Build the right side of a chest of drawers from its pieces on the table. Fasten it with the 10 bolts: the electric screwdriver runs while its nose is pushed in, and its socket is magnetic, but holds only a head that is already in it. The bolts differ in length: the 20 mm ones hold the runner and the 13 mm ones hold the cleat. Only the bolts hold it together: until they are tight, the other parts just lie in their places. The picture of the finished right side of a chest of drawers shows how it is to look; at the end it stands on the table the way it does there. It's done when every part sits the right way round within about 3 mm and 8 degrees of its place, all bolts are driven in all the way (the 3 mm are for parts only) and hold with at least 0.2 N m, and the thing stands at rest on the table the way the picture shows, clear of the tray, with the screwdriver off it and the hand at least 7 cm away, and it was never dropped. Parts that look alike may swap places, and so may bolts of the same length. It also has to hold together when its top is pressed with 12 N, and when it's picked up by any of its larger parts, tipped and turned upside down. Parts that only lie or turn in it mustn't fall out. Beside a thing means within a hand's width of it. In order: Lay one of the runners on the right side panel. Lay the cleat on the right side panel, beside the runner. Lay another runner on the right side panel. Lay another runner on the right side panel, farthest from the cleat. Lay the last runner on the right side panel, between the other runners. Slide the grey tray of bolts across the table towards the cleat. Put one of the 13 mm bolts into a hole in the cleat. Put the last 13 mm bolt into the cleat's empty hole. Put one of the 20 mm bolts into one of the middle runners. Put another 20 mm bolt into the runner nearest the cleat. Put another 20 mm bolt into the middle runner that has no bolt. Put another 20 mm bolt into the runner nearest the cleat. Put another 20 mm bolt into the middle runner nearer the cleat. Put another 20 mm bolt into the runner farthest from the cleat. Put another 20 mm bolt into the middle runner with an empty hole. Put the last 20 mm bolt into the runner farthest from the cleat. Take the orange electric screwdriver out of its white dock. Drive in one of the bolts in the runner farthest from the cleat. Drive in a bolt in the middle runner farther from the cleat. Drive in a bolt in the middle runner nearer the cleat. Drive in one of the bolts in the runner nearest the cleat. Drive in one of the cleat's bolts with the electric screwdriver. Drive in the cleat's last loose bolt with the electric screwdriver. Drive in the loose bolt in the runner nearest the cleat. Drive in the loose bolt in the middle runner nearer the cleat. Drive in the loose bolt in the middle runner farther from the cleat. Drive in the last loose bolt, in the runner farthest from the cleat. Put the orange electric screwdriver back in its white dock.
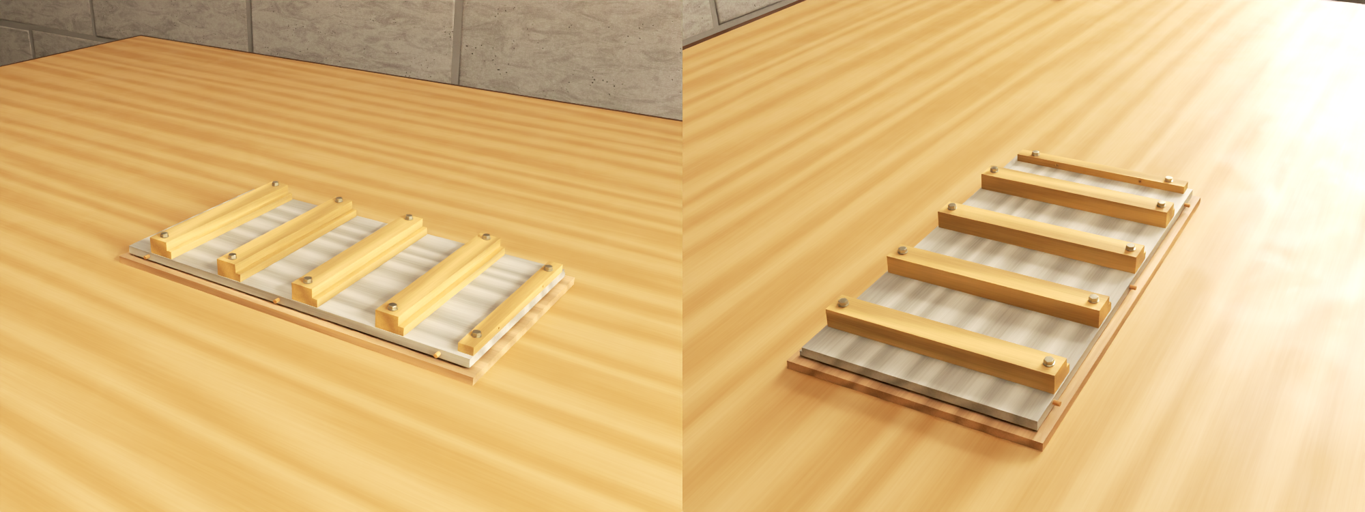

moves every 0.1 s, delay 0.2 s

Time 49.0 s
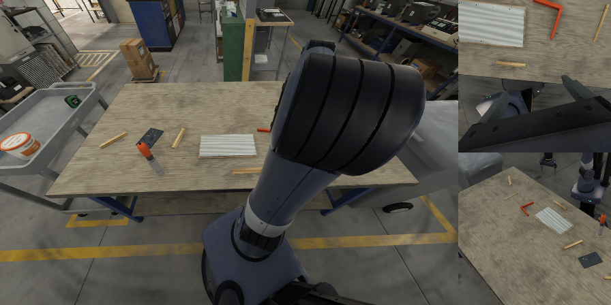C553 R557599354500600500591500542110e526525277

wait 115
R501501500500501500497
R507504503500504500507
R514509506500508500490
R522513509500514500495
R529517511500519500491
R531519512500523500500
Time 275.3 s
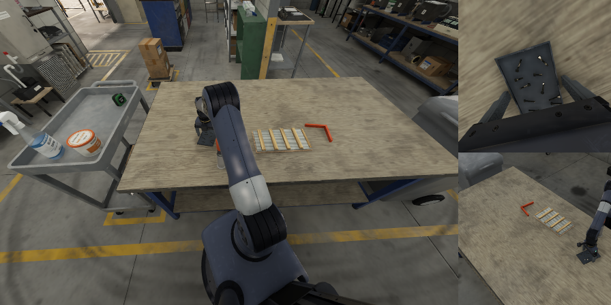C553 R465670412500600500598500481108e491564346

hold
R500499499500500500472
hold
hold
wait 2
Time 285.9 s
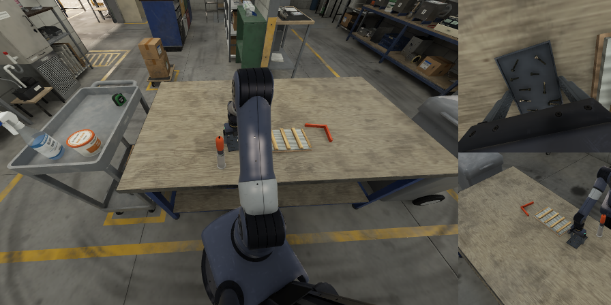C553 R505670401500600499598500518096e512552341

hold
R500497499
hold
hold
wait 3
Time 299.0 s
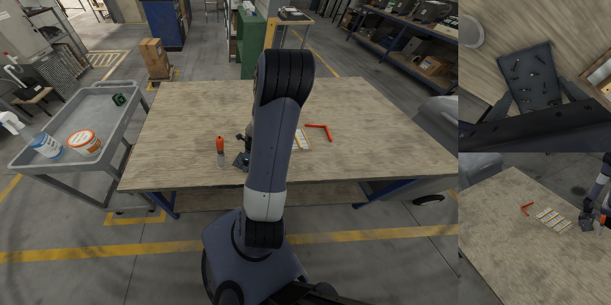C553 R524668359500600500547500588096e521535321

R524498495500486500500
R525497498500486500500
R525496500500486499500
R525496501500486499500
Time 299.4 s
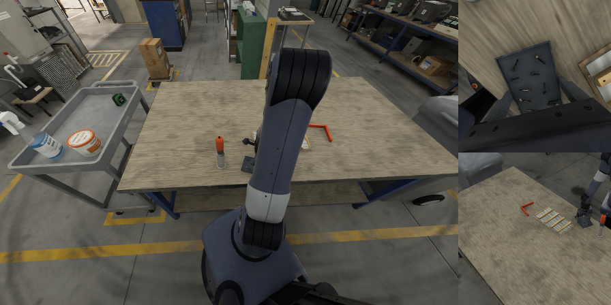C553 R535669356499600500527500596096e527534319

R525496500500486500500
R527496500500487500500
R528496501500489500500
R529497502500492500500
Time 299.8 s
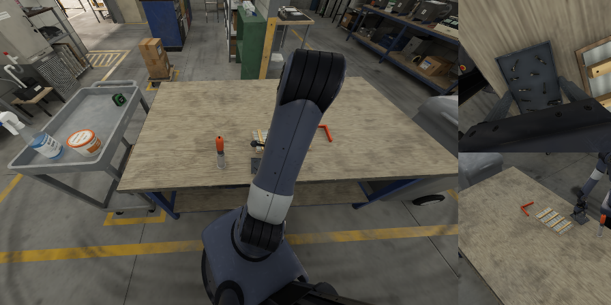C553 R546668356500600500505500600096e533535318

R530499503
R531498503
R532496502
R532496502
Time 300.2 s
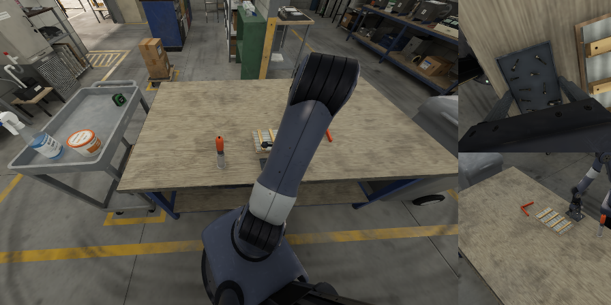C553 R559668357500600500496500600096e539537319

R531497502
R531498501
R531498501
R531497501
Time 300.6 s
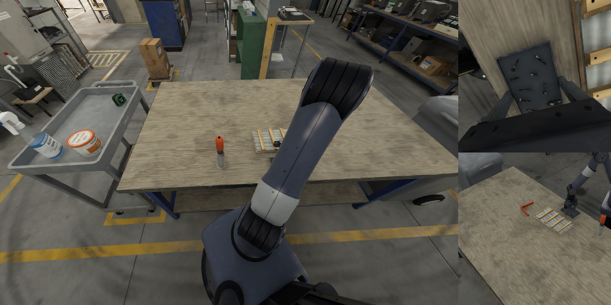C553 R573668358499600500496500600096e547539319

R531498501
R532497501
R531497501
R531496501
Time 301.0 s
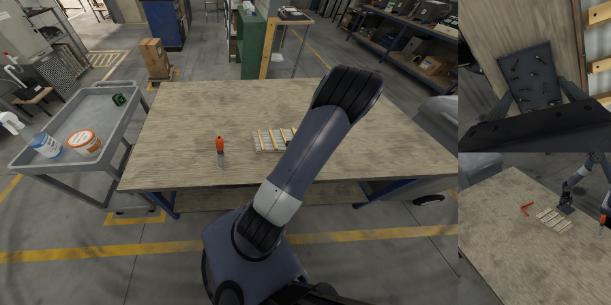C553 R587669359499600500496500600096e554542319

R530497501
R530497501
R532496501
R532495501
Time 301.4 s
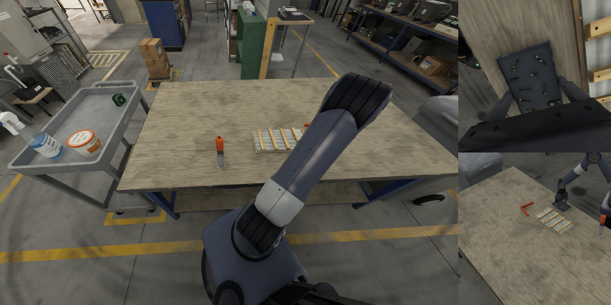C553 R600669359499600500496500600096e561546319

R530496501
R530497502
R531497504500498500500
R531496504500496500500
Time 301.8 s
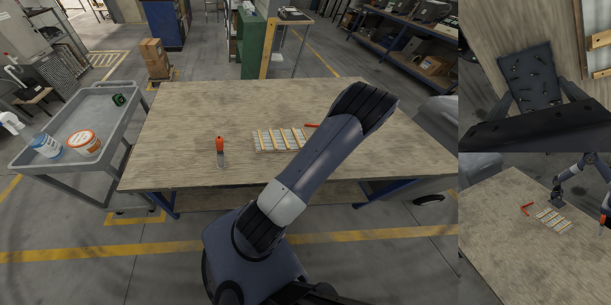C553 R614669360499600500496500600096e568551319

R531496505501495499500
R531496505501494499500
R530496505500493500500
R529496505500493500500
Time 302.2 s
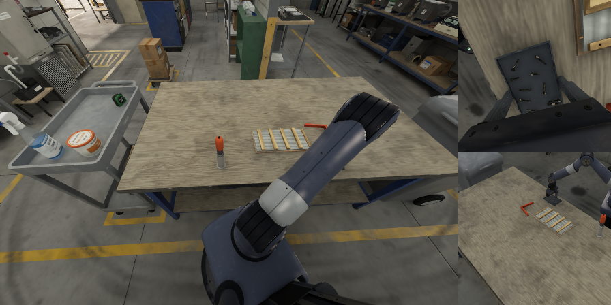C553 R628668362500600500490500599096e574558320

R527497504500494499500
R521498503500496499500
R514498502
R508498501501499500500
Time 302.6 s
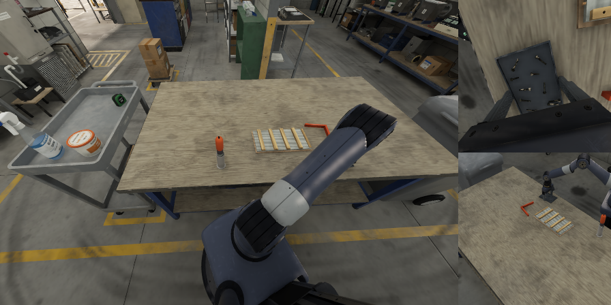C553 R640669364500600500480500598096e581566321

hold
R499496500500500500500
hold
R499496500
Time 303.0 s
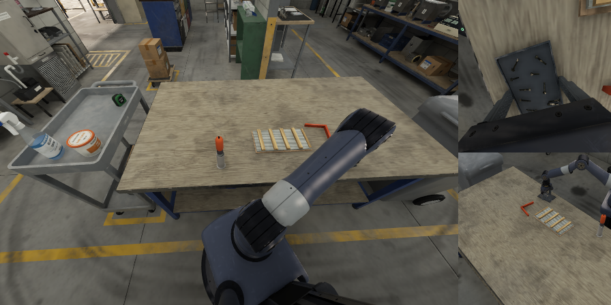C553 R643669365499600500478500598096e583570321

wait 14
R499497499
R499498499
R499498499
R499499499
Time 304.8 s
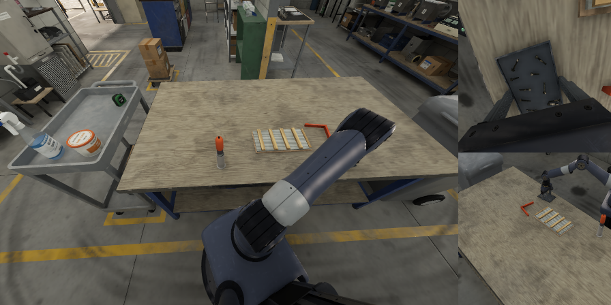C553 R643669365499600500479500598096e583569321

R499499499
R500499500
R500499500
R500499500
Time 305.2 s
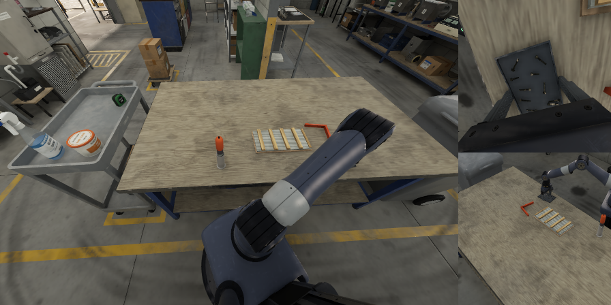C553 R643670365499600500479500598096e583570321

R499499500
R499500500
R499497500
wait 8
R500499500500500500514
hold
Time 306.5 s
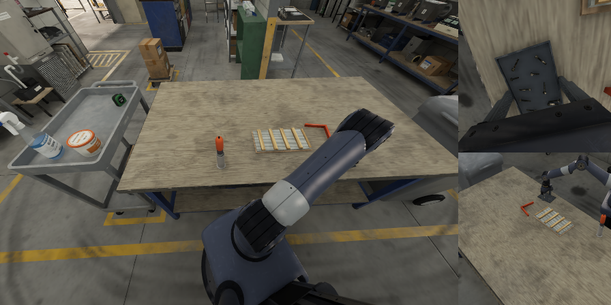C553 R643670365500600500479500598096e583570322

hold
hold
R498497499
R499488499
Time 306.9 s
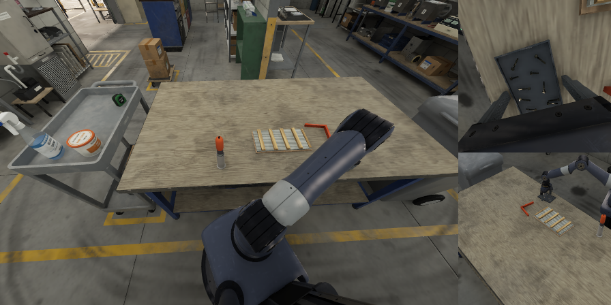C553 R644670365500600500479500598110e584571322

R498477499
R494468497
R491466497
R492473498
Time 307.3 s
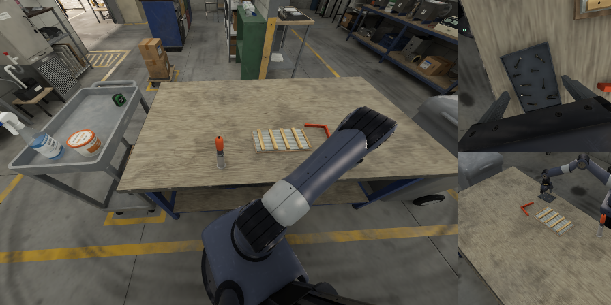C553 R643664365500600500479500598110e582568321

R495482499
R497491499
hold
R499500500
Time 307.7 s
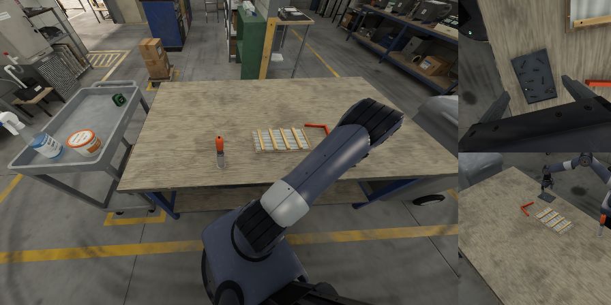C553 R641653364500600500479500598110e578561319

hold
hold
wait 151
R496499499501502501497
R491498498502506502500
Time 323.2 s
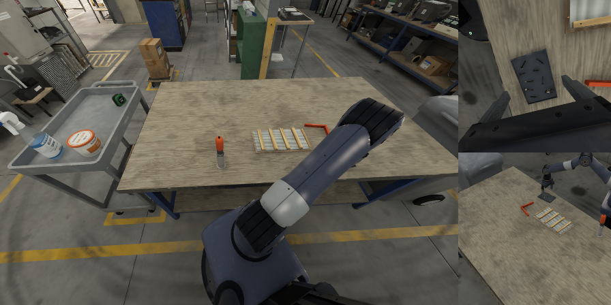C553 R640654364499600500479500598110e578560319

R485497497504512505493
R480497497506517508500
R478497497506521510495
R477496497506523511500
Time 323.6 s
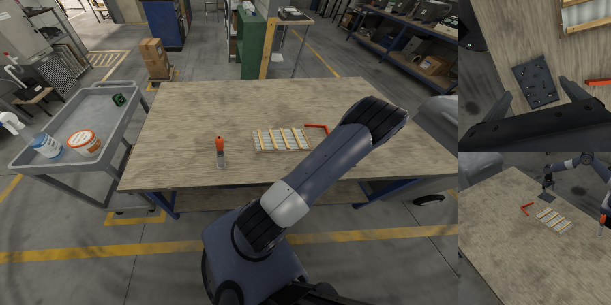C553 R636653363494600505492495599100e577558317

R477495498505524512495
R479496499504524513500
R480496500504524513495
R481496499503524513500
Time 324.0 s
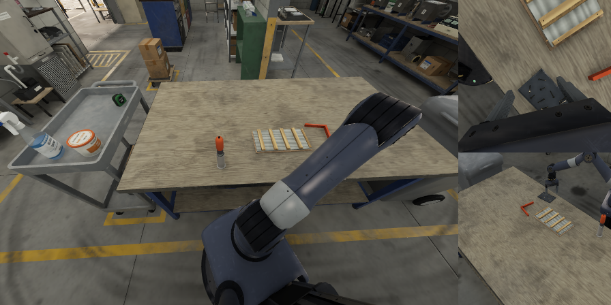C553 R626652363482597517528488595090e576553313

R482496499502524514496
R483498499502524514500
R484498498501524514496
R484497498500524515500
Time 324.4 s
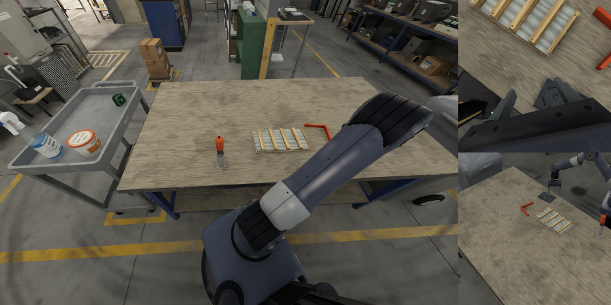C553 R619650363471591530562494578081e575551309

R485498498500523515496
R485498498500523515500
R485497498499523515497
R485497499498523516500
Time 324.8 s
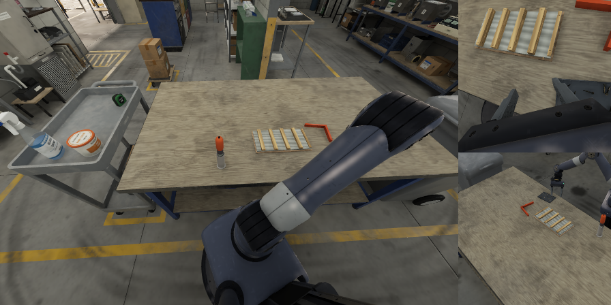C553 R612650362465584542585510551073e574549306

R486498499498522516496
R488498498498522516500
R489497498498521516497
R488498498497521517500
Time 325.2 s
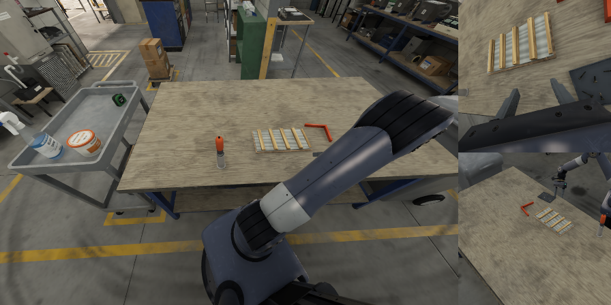C553 R606649361462576553593533519066e573547303

R488499499497522518496
R488499499497522517500
R488499500496521517497
R488499500496520517500
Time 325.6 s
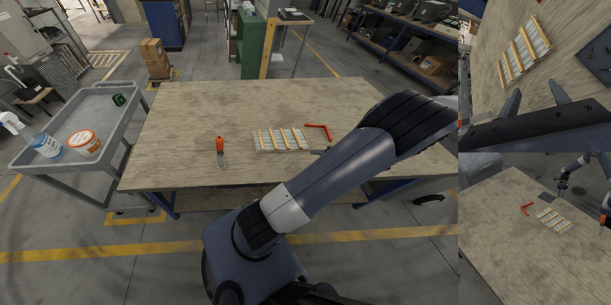C553 R601648361462569562582556488059e573545301

R488499500496521518497
R489499498497521518500
R489499498497520518496
R489499498496520518500
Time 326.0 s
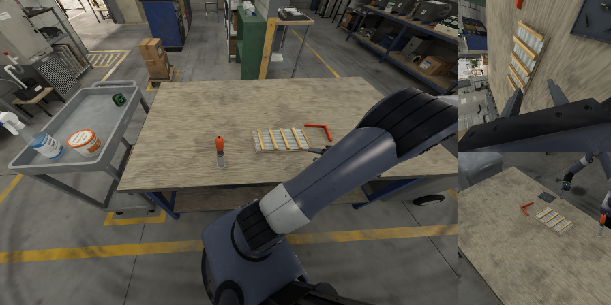C553 R597648361466563570556573461053e571543299

R489500499496520518497
R489500499496521519500
R489500499496520519496
R488500499496520518500
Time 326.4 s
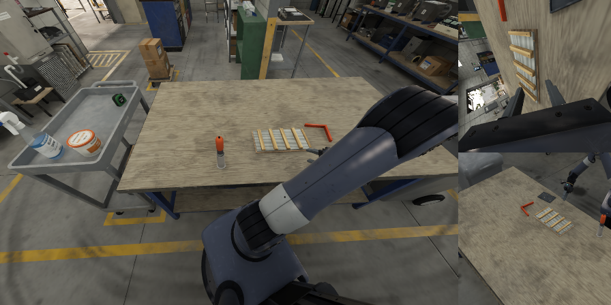C553 R592648360472558576520581445046e569541298

R488501498496520518497
R488501497496520519500
R488502497496520519496
R489502498496519518500
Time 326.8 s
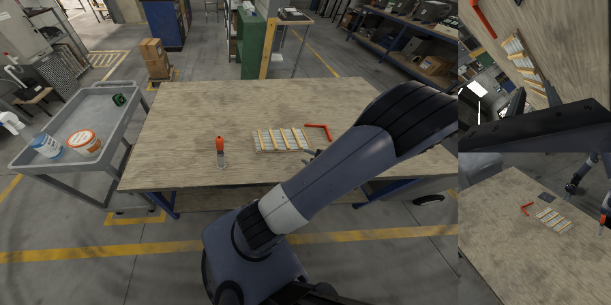C553 R587648359480556580479577440039e566539297

R489502497496519518496
R488502497497520519500
R487503497497520519496
R487503497496520519500
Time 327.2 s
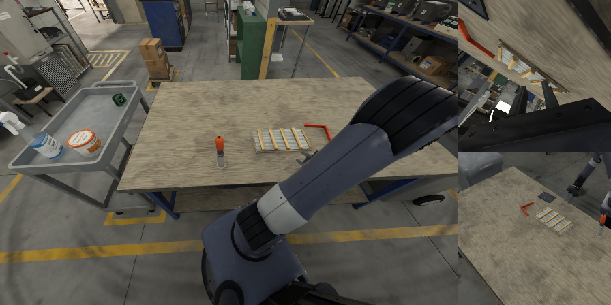C553 R582649358488556582442562448031e563537297

R487502498496520518496
R486502498497521518500
R485503497497521518495
R485503496497520518500
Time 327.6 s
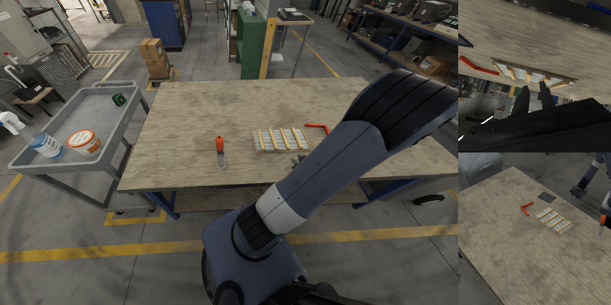C553 R577650357497558581414539468023e559535298

R484504495497520518495
R484505495498519517500
R486504496498516513497
R489502497499511509500
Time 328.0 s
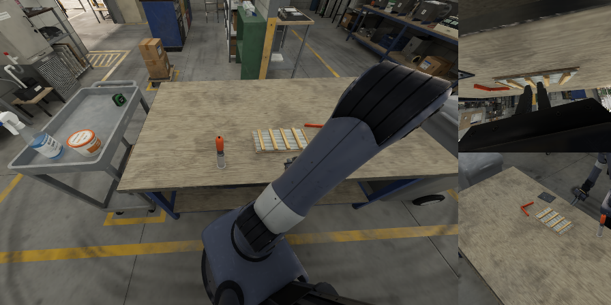C553 R570652355505562578401513496013e554533299

R493501498499507506500
R497500499
hold
hold
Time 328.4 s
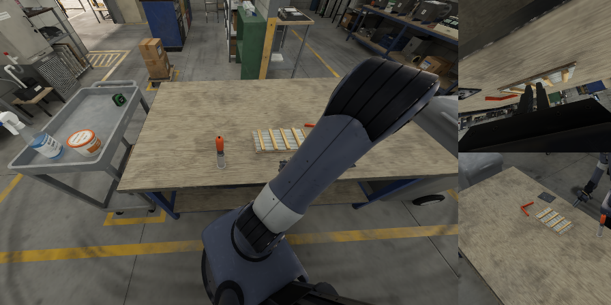C553 R566653354509564576401500512010e550532301

R500500500
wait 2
B499498500
B496491500
B491479500
B487468499
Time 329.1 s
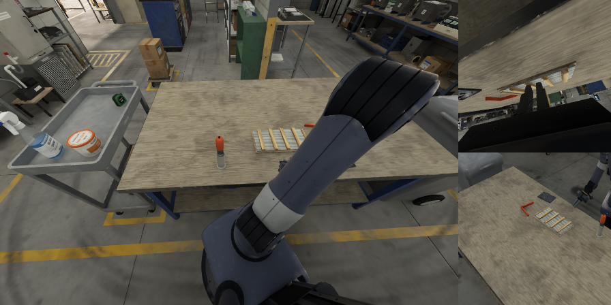C553 R567653354509564576401500511010e550532300

B483458499
B479450499
B476445499
B475442499
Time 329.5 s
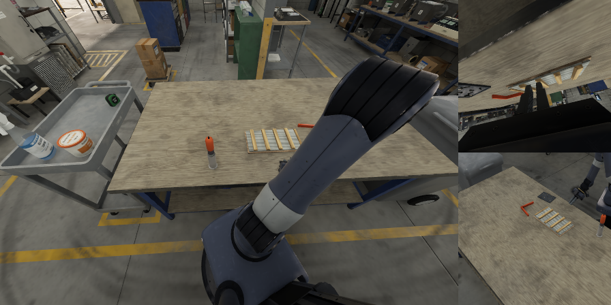C553 R573655353509564576401500511010e557534299

B475440499
B476442499
B478447499
B481454500
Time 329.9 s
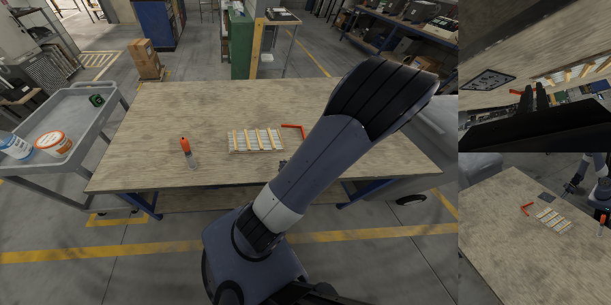C553 R576655353509564576401500512010e559534299

B484461500
B488471499
B492482499
hold
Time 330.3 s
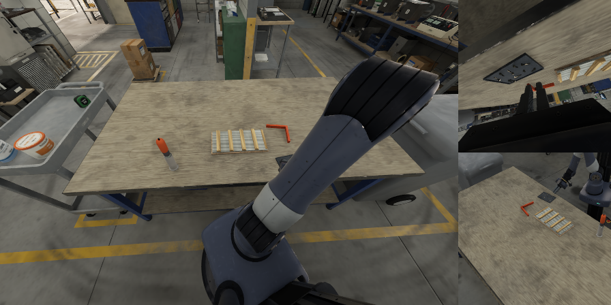C553 R569656354509564576401500512010e552535300

hold
hold
hold
hold
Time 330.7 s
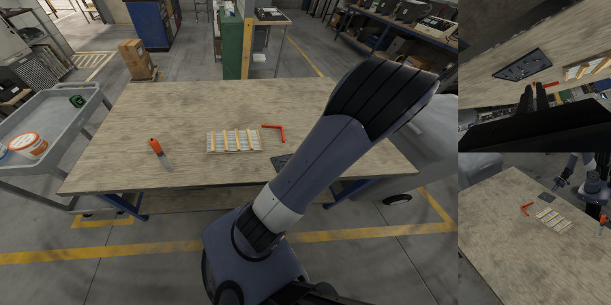C553 R567656352509564576401500512010e550535298

hold
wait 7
R500504501
R501510502
R501515504
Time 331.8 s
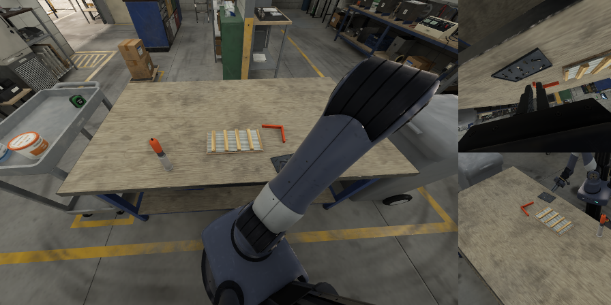C553 R568656352509564576401500512010e551535298

R501519506
R500518505
R500514504
R500508502
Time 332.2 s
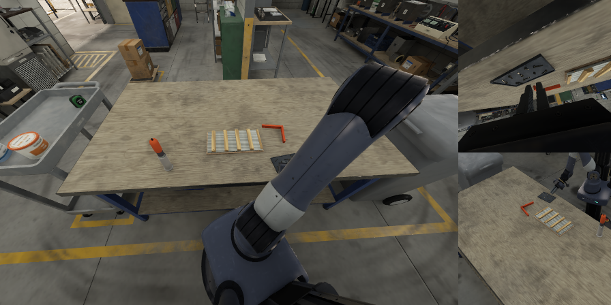C553 R568662353509564576401500512010e558540304

hold
hold
hold
hold
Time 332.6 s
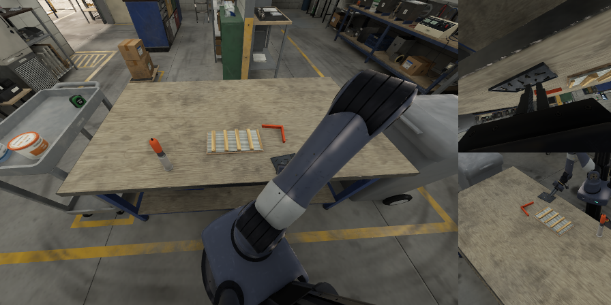C553 R568666354509564576401500512010e561544308

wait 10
R500501504
R499503509
R499505513500501500500
R500506514
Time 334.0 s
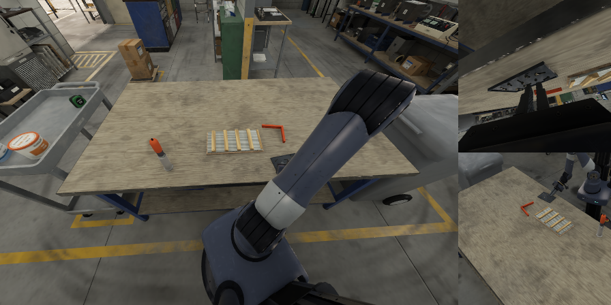C553 R568666356509564576401500512010e561544309

R500506513501501500500
R499506508
R499506504
R500504502
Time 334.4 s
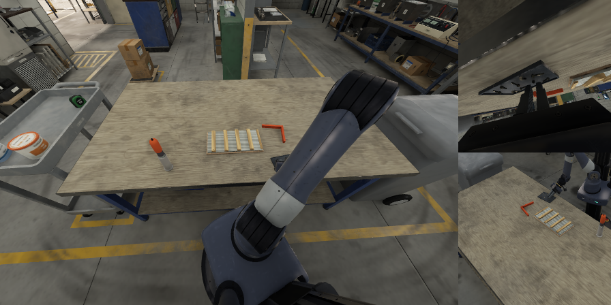C553 R568669361510564576401500514010e561547314

R500503501
hold
R500501500500500500490
hold
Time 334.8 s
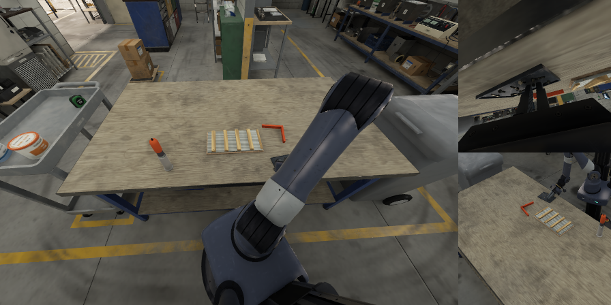C553 R568670362510564576401500514010e562549317

hold
R499500499
hold
hold
hold
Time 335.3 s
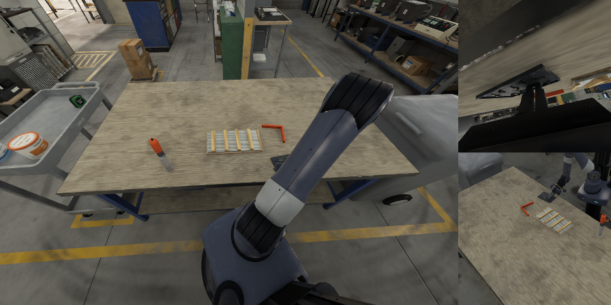C553 R568670362510564577401500514006e562549317

hold
hold
R500500500
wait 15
R499493500
R498485500
R491485499501493495500
R485488497504485489500
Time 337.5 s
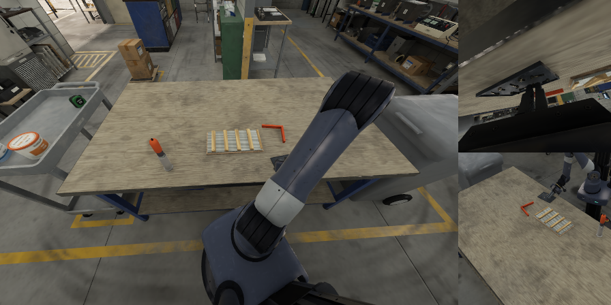C553 R568668362510564576401500514006e561548316

R482492496506481486500
R481494496507479485500
R482495496507479485500
R484494497508479485500
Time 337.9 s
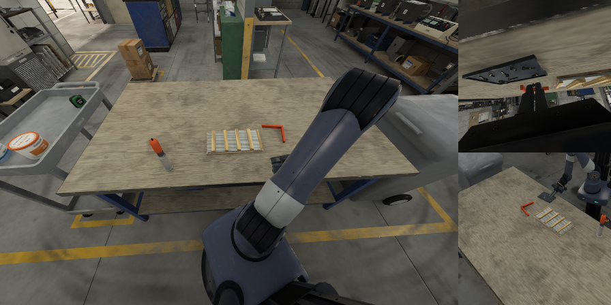C553 R562664361503558581402517492006e559545313

R485495498508479484500
R486496499508479483500
R487497500508480484500
R489497501508480484500
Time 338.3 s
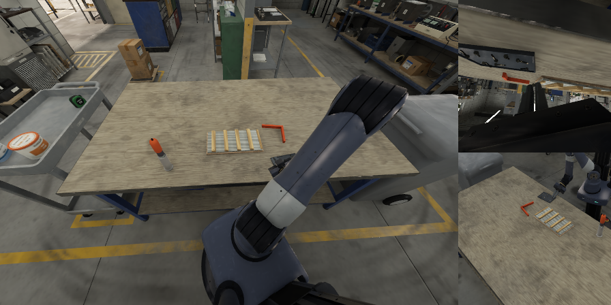C553 R555661360490550586416541466006e565548313

R491497503509480484500
R492497504509479483500
R494497506509480483500
R494497507510480484500
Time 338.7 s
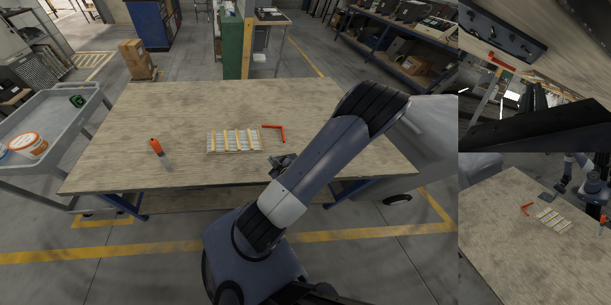C553 R550660361475543587442565451006e569551313

R494498508510480484500
R495499508510480483500
R497499509510480484500
R498499511511481484500
